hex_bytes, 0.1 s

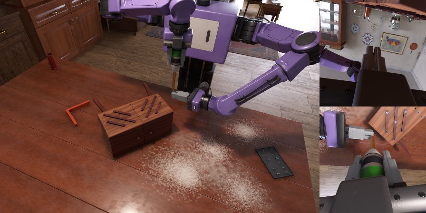R 72 397 664, 0 100 0, -99 0 12, 37. L 81 553 659, -87 14 47, -47 0 -88, 2. Base. Camera 785, 2 69 73, 100 -3 0

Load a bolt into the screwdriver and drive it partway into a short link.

800800800800800800B65800800800800800800FFF800800800
